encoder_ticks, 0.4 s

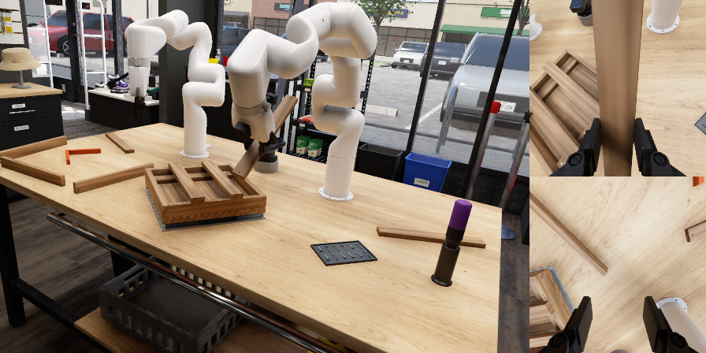R joints 36 -48 -33 149 -25 75 -113, 340 -355 231, 1 1 -100, -73 -68 -1, 58. L joints 6 20 -1 88 15 107 6, 478 228 251, -58 -20 -79, -9 98 -18, 37. Camera 1324 738 522, -82 -46 -34, -51 85 9
2463,1504,1668,3744,1765,2899,758,58,2115,2281,2033,3050,2223,3260,2119,37

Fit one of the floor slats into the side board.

2289,1425,1625,3815,1698,2903,838,58,2110,2390,2066,2871,2331,3484,2194,0
